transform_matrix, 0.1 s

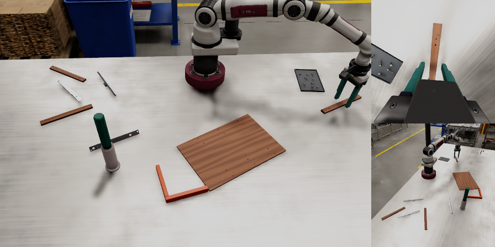R 196 521 783, 0 -1 -100, 90 43 -1, 44. Camera 1082 -115 1591, -70 2 -72, 3 100 0
matrix: -0.427 0.904 -0.003 0.196 0.904 0.427 -0.011 0.521 -0.009 -0.008 -1.000 0.783; gripper: 0.044

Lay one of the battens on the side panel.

matrix: -0.425 0.905 -0.001 0.196 0.905 0.425 -0.007 0.521 -0.006 -0.004 -1.000 0.773
